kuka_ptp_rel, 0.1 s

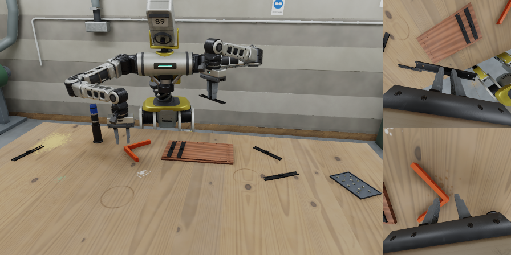R joints 74 45 -79 101 -101 92 52, 449 -196 58, 0 0 -100, 5 -100 0, 36. L joints 107 46 -86 100 -75 104 2, 431 201 254, 0 0 -100, -81 -58 0, 17. Torso joints 327. Base. Camera 1599 9 623, -91 8 -40, 9 100 1

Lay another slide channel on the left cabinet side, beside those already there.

R: PTP_REL {A1 -0.58, A2 3.05, A3 0.73, A4 0.02, A5 0.27, A6 -0.43, A7 3.21}
L: GRIP(0.0)
